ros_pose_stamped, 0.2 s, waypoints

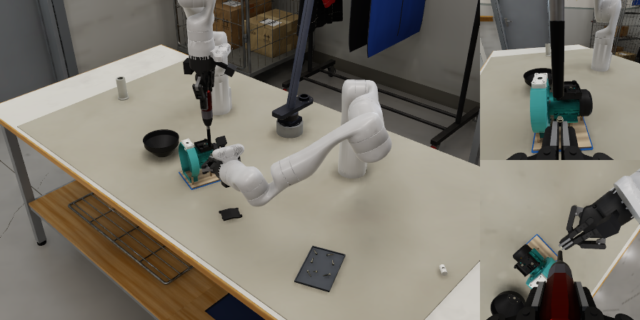R 461 79 341, 0 0 -100, 87 50 0, 30. L 469 106 144, -34 -90 -29, -94 35 0, 2. Camera 1416 1238 1095, -57 -61 -54, -71 70 -4
right_pose: {position: {x: 0.4612, y: 0.0786, z: 0.3405}, orientation: {x: -0.499, y: -0.866, z: 0.001, w: 0.002}}
right_gripper: {position: 0.0299}
left_pose: {position: {x: 0.4692, y: 0.1057, z: 0.1439}, orientation: {x: 0.455, y: -0.661, z: 0.340, w: 0.491}}
left_gripper: {position: 0.0019}

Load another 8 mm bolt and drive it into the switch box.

right_pose: {position: {x: 0.4612, y: 0.0786, z: 0.3414}, orientation: {x: -0.499, y: -0.866, z: 0.001, w: 0.002}}
right_gripper: {position: 0.0192}
left_pose: {position: {x: 0.4691, y: 0.0998, z: 0.1446}, orientation: {x: 0.457, y: -0.656, z: 0.344, w: 0.492}}
left_gripper: {position: 0.0000}
